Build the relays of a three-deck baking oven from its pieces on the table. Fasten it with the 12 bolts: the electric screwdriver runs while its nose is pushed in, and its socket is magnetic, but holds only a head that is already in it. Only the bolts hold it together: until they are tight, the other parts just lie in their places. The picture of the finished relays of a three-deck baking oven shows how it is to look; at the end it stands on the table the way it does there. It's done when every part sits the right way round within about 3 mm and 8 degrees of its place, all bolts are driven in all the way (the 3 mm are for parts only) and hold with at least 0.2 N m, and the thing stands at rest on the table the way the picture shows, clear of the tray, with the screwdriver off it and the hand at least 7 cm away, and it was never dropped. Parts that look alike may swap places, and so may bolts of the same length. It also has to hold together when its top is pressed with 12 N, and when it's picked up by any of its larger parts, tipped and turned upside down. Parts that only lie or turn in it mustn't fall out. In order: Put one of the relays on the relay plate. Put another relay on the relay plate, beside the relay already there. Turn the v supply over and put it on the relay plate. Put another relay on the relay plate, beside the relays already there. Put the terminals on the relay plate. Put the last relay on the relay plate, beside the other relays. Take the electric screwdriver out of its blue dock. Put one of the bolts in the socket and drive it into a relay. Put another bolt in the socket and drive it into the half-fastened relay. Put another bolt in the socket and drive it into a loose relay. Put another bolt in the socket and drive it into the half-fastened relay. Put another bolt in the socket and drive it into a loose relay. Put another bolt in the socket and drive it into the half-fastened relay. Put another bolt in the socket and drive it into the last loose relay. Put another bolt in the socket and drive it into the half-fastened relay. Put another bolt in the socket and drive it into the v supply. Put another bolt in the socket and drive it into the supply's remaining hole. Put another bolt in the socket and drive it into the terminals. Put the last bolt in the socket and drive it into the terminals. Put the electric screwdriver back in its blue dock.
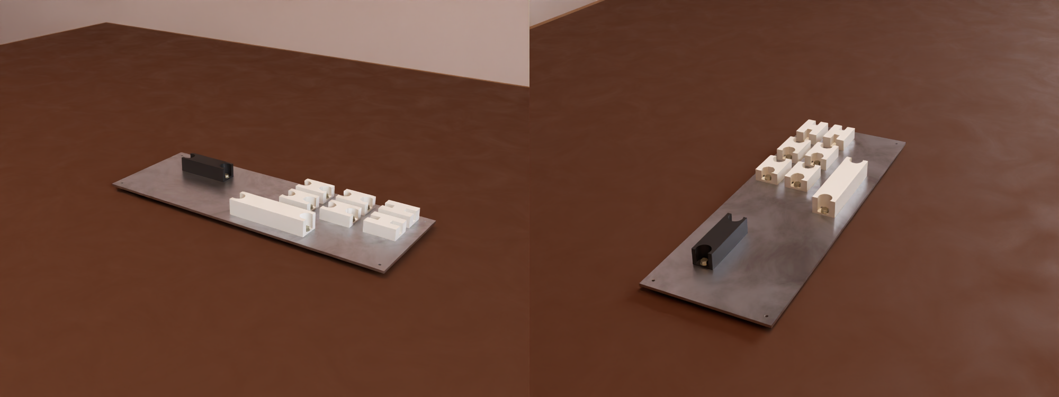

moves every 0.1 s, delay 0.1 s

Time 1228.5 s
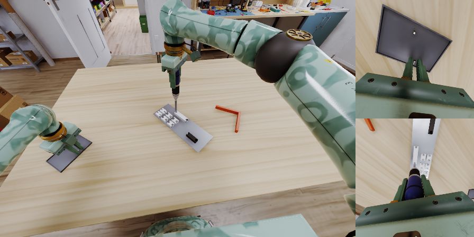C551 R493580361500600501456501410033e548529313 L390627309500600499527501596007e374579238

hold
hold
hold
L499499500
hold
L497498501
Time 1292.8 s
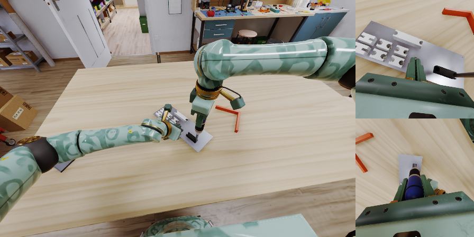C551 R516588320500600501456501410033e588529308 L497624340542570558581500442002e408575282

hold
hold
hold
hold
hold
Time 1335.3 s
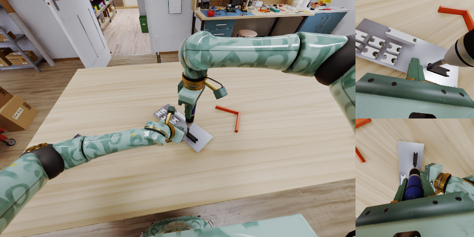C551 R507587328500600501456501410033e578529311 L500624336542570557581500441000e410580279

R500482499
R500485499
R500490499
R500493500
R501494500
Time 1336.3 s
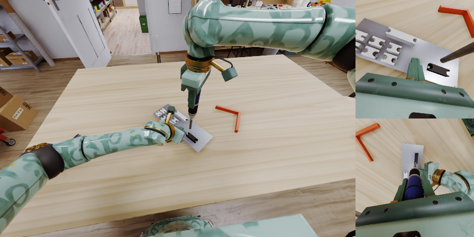C551 R511571329500600500456500410033e580518308 L500624336542571557581499442015e410579279

R524468505 L491486501498497501540
R532475507 L483485503496494501520
R540484508 L473486506493490501500
R546492509 L464489506491486501500
R551497510 L456491504489483501500
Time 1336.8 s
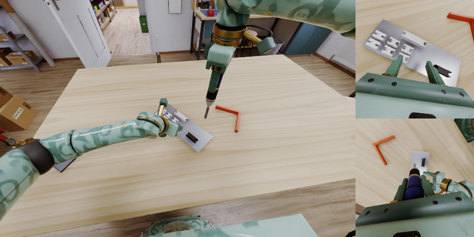C551 R529560333500600500455500410033e594514301 L488617338532577555589495455060e404574280

R550499511 L451495501488481500500
R546500510 L447498499487480500500
R538500508 L444500498486478500500
R528500506 L443498499487478500500
R518499503 L443498496487478500500
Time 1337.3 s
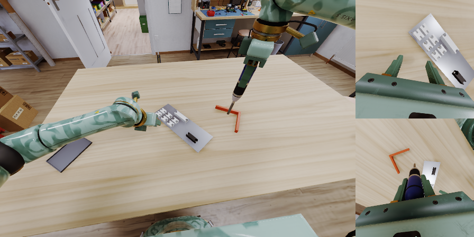C551 R551560338500600500455500410033e607518294 L460616338514588545599488492060e391567276

R509499501 L444499491487477499500
L446496487488477499500
R501499499 L448492485488477499500
L451487484488477499500
L452484482489477499500
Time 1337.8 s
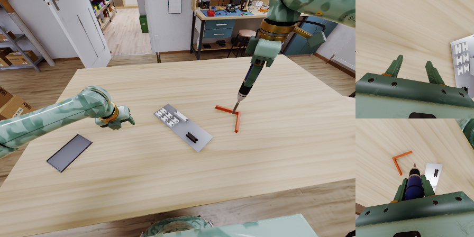C551 R553560339501600500455500411033e608519293 L432612332501596527593489536060e379558267

L454482480489477499500
L455481477489477498500
L458479475490478498500
L461477473490479498500
L467479474491481497500
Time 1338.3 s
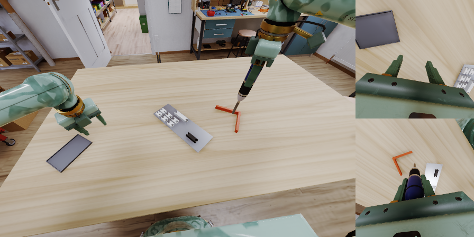C551 R553560339501600500455500411033e608519293 L410602319497600509570495571060e368548256

L473485477492483497500
L480492482494487498500
L487497488496492499500
L494500493498496500500
L497501497499498500500
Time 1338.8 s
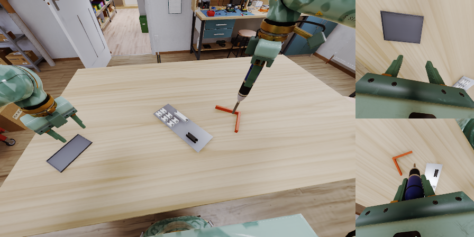C551 R553560339501600500455500411033e608519293 L401597312500600501555499584060e365544249

hold
hold
L500500499
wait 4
B500498500
B499494500
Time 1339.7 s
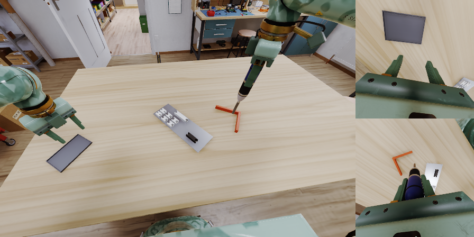C551 R553560339501600500455500411033e608519293 L400598311500600500554500584060e364544248

B497489500
B496484501
R501498499 B495478501
B493473501
B492469501
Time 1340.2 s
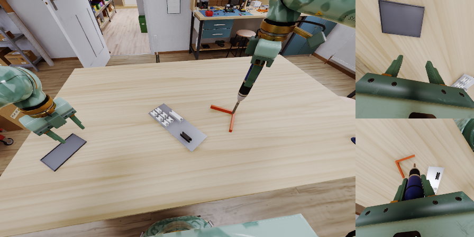C551 R553560339501600500455500411033e607519293 L401598311500600500554500584060e363544248

B492465501
B491460501
B490456501
B489453501
B488450501
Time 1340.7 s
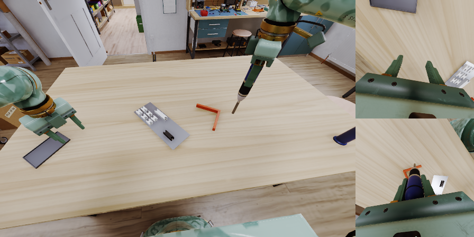C551 R553560339501600500455500411033e608518293 L400598311500600500554500584060e364544248

B487447501
B487445502
B486443502
B486441502
B486440502
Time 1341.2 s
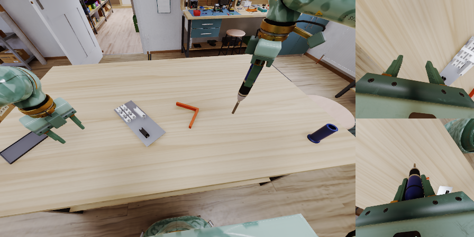C551 R553560339501600500455500411033e605518293 L400598311500600500554500584060e361544249

B486441501
B485440501
B486442502
B486442502
B486443501
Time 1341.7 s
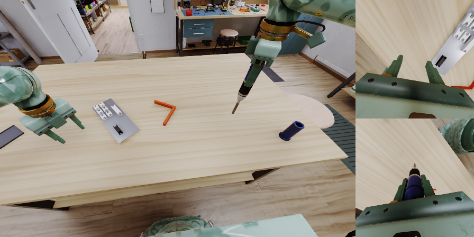C551 R553560339501600500455500411033e608519293 L400598311500600500554500584060e364544248

B487445501
B488447502
B488450502
B489454501
B490457501
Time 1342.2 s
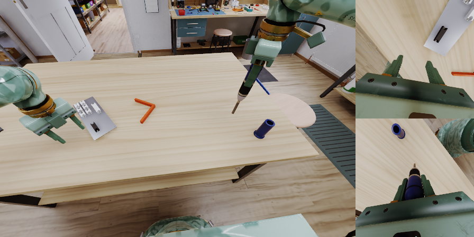C551 R553560339500600500455500411033e608519293 L400598311500600500554500584060e364544248

B491461501
B492465501
B493470501
B494475501
B495479500
